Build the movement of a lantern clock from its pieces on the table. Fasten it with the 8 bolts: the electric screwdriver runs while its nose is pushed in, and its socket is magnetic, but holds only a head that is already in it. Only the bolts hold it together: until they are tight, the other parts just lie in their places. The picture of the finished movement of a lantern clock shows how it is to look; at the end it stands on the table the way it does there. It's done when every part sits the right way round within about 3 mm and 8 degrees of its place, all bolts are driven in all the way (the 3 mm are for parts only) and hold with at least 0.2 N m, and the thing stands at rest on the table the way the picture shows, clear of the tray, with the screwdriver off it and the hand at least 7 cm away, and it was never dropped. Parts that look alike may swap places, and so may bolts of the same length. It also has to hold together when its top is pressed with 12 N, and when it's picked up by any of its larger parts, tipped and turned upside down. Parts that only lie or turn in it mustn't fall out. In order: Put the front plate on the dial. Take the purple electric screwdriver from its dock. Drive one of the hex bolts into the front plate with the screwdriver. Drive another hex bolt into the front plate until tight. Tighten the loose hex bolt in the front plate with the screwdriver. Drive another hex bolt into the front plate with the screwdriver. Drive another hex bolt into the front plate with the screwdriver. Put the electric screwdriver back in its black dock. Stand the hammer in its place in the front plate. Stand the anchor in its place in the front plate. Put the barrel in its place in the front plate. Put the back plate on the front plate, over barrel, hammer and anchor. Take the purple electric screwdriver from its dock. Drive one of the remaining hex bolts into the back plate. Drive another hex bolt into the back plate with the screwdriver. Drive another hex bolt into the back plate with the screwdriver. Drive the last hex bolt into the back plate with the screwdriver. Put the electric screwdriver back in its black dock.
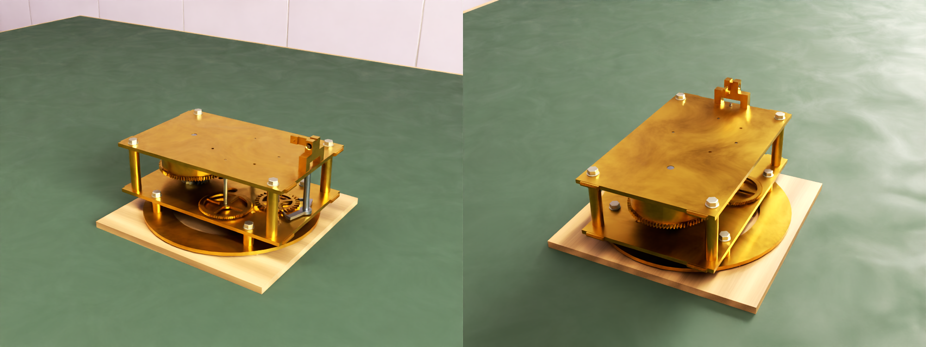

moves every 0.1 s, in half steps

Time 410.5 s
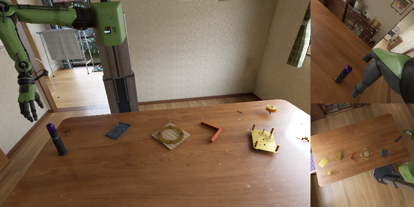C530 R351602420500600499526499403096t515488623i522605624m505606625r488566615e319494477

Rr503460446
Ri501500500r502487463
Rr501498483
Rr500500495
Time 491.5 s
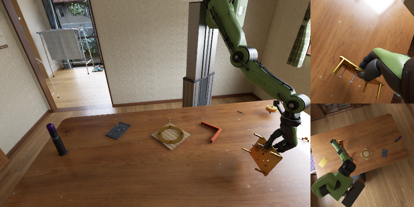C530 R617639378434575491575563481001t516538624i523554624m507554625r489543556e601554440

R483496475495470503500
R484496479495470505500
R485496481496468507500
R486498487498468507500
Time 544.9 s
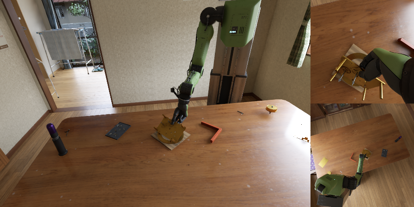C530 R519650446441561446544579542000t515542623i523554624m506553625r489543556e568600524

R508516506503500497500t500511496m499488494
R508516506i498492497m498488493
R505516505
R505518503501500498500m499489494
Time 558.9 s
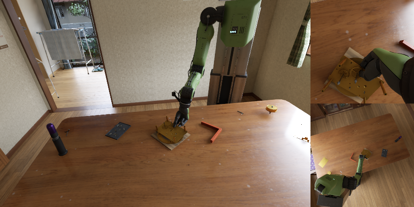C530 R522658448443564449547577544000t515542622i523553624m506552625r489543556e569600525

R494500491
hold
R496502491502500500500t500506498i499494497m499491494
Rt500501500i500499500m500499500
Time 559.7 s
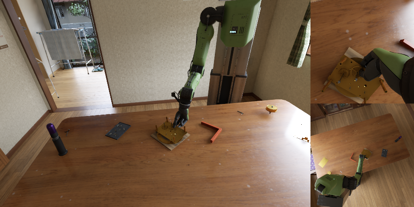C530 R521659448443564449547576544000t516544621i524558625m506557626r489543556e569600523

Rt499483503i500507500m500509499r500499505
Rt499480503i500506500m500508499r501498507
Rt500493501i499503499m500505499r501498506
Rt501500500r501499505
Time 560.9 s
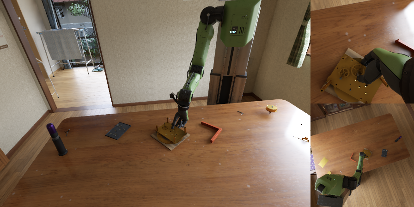C530 R521659447447576462554565553022t515529624i524567626m506566625r490540566e566597514

R501498498516504492500i500495499
Rm500499500
Ri499496499
Ri499496499
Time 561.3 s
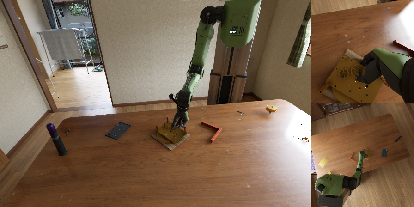C530 R521659447448579467557561556021t515529624i524565625m507565625r490540566e565596510

hold
R500498500
hold
Ri499496499
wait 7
Ri500497499
hold
hold
hold
Ri500497500
hold
hold
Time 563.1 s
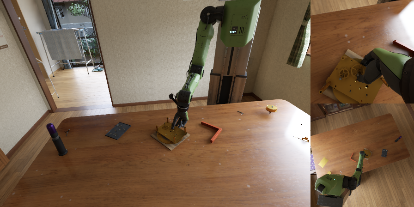C530 R521659447448579467557561556021t515529624i524565626m507565625r490540566e565596510

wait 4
Ri499496499
hold
hold
hold
Ri499496498
hold
hold
Ri500498499
Ri500498500
hold
hold
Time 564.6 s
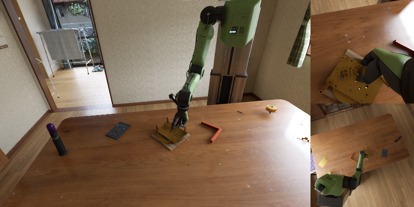C530 R521659447448579467557561556021t515529624i524565625m507565625r490540566e565596510

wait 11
Ri500497500
hold
hold
hold
Ri499496499
hold
hold
hold
hold
hold
Ri500496498
hold
hold
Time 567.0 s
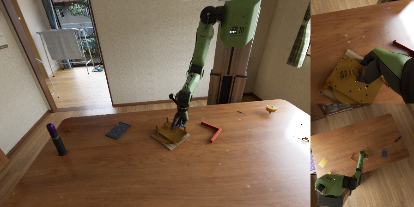C530 R521659447448579467557561556020t515529624i524563625m507565625r490540566e565596510

hold
hold
Ri499498500
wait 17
Ri500496500
hold
hold
hold
hold
hold
hold
Ri500496498
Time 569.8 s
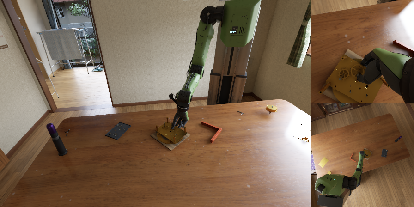C530 R521659447448579467557561556021t515529624i524564626m507565625r490540566e565596510

hold
Ri499497498
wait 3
Ri500498500
hold
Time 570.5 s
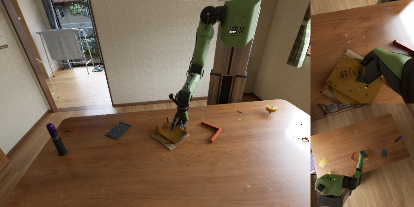C530 R521659447448579467557561556020t515529624i524564625m507565625r490540566e565596510

hold
hold
hold
hold
hold
Ri499497500
hold
hold
hold
Ri500496499
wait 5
Ri499496499
hold
hold
Ri500496498
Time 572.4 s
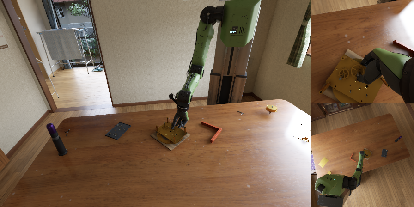C530 R521659447448579467557561556021t515529624i523565626m507565625r490540566e565596510

hold
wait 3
Ri500498500
hold
hold
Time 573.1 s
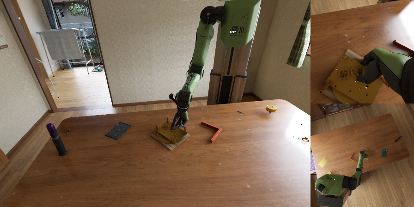C530 R521659447448579467557561556020t515529624i524564625m507565625r490540566e565596510

hold
Ri499497500
hold
Ri499497500
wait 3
Ri499496499
hold
Ri499496498
Ri500496498
hold
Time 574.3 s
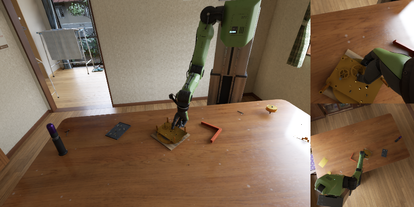C530 R521659447448579467557561556020t515529624i523564625m507565625r490540566e565596510

R502498500502500500500
R502498500505500497500
R502498500507500496500i500498500
R502500500507500496500
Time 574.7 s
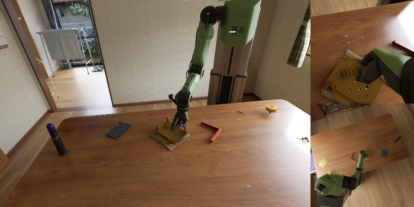C530 R521659447450581469558558558020t515529624i524564625m507565625r490540566e564595508

R502498501507500496500
R502498501507498496500
hold
hold
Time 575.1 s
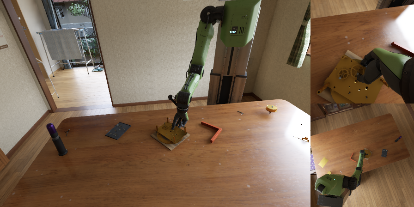C530 R521660447452583472558554560020t515529624i524564625m507565625r490540566e563594506

R500498500502500500500
hold
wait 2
Rt500501500i499498500
hold
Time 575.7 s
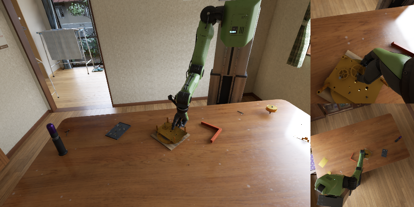C530 R521660447452583472558554561021t515529624i524565625m507565625r490540566e563594506

hold
hold
Ri500497499
hold
hold
Ri500497499
hold
Ri500496499
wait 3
Ri499497499
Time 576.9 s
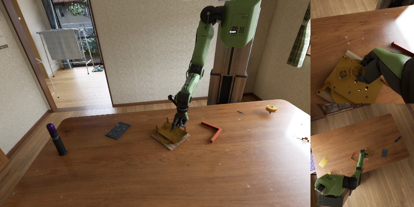C530 R521660447452583472558554561021t515529625i524565625m507565625r490540566e563594506

hold
hold
hold
Ri500497499
hold
hold
hold
Rt500499500
hold
hold
Rt500500501
Rt500501500
Ri500498500
hold
hold
hold
Rt500501500
hold
hold
hold
hold
Ri499496499
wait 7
Rt500501499i500496498
hold
hold
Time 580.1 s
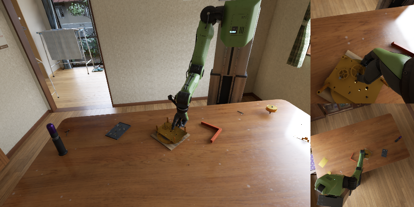C530 R521660447452583472558554561020t515529624i524563624m507565625r490540566e563594506

hold
Rt500503499i499500500m500498499
Rt501508498i499498500m499495498r500500498
Rt501514496i499495499m499493497r500500497
Rt501516495i499492498m499493497
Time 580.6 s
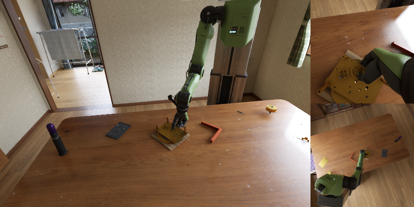C530 R521660447452583472558554561014t516534623i523565625m506561624r490540564e563594506

Rt501512497r500500497
Rt500509498i499493498m500496499r500500497
R502500501t500506499i500495499m500498500
Rt500503499i500496499m501500500r500500497
Rt500501499i500497499m500501500
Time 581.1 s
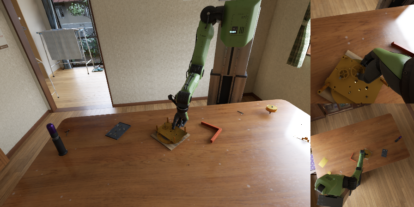C530 R521659447452583472558554560014t516534623i523565625m506560624r490540561e563594506

Rt499499500i500498499r500501498
Rt499499501m500501501
Rt499498501i500499500r500501500
Rt500499500i500498500r500500501
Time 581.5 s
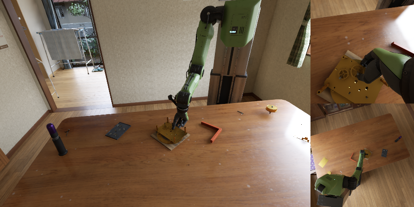C530 R521660447452583472558554561016t515533624i524566625m506562625r490541559e563594506

Rt500499500i500498500r500500502
Rr500500502
Rt500499500i500498499m500501499r500500502
Rm500501500r500500502
Rr500500502
Rt500498501i500497500m500502501r500499505
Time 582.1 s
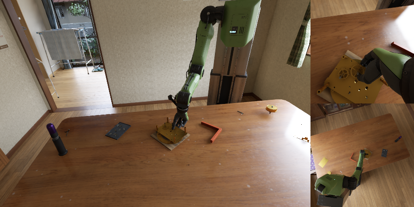C530 R521660447452583472558554561019t515531624i524567625m506563625r490541562e563594506

hold
Ri499496500m500501500
hold
Ri499495499
Ri500495499
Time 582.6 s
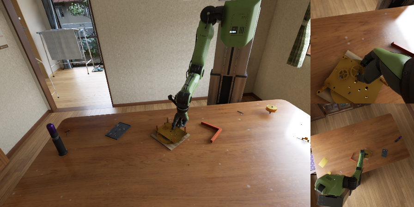C530 R521660447452583472558554561021t515529625i524567626m506564625r490540566e563594506

Ri500494499
hold
Ri499494499
hold
Ri499495498
Ri499495498
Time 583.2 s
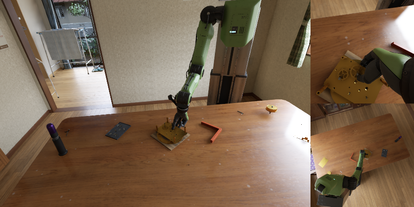C530 R521660447452583472558554561020t515529625i524565626m506564625r490540566e563594506

Ri499495498
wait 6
Rt500500499
hold
Ri499496499
hold
Rt500500501
R502496500
hold
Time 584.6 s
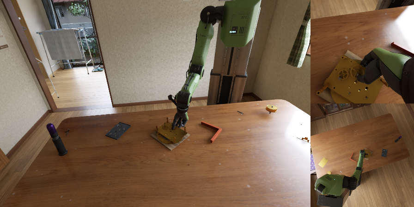C530 R521659447452583472558554561020t515529624i523564625m506564625r490540566e563594506

R500500500i500496500
hold
hold
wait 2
Ri499495498
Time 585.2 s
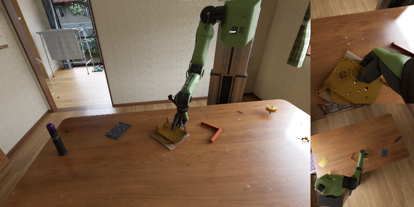C530 R521660447452583472558554561020t515529625i524565626m506564625r490540566e563594506

hold
hold
hold
hold
Ri500497499
Rt500501499
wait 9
Rt500500501
hold
hold
Ri499496500
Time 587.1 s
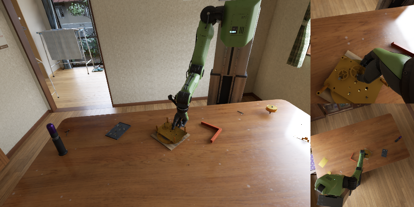C530 R521660447452583472558554561019t515530625i524564625m506564625r490540566e563594506

Rt500499500
hold
hold
hold
Ri499496498
hold
Ri499496498
hold
hold
Ri500496499
Rt500501499
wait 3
Ri500497500
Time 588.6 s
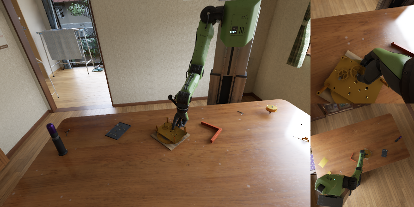C530 R521660447452583472558554561019t515530624i524564625m506564625r490540566e563594506

Rt500500501
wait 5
Ri499495499
Rt500499499
Ri499495498
hold
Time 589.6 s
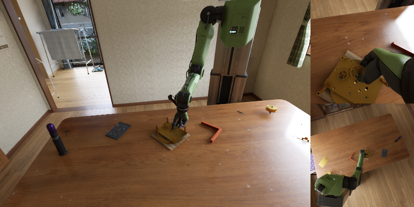C530 R521660447452583472558554561020t515529624i524564625m506564625r490540566e563594506

hold
hold
R502496500
hold
Ri500497500
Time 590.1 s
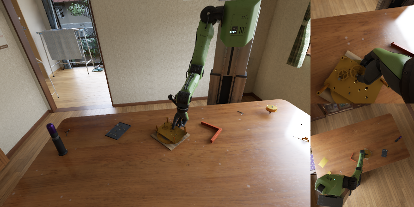C530 R521659447452583472558554561020t515529624i524563625m506564625r490540566e563594506

R500502500
Ri500498500
Ri499497499
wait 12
Ri500496499
hold
hold
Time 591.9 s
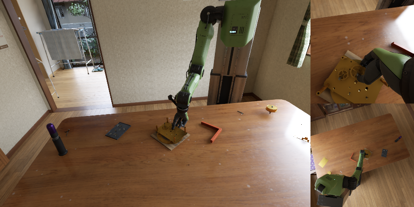C530 R521660447452583472558554561020t515529624i524564625m506564625r490540566e563594506

hold
Rt500500501
hold
R500498498t500498501i500499499m500503500
R500496498t500498500i500500499
R497496497
Ri499499499
R498496499t500498500i499501499m500502500
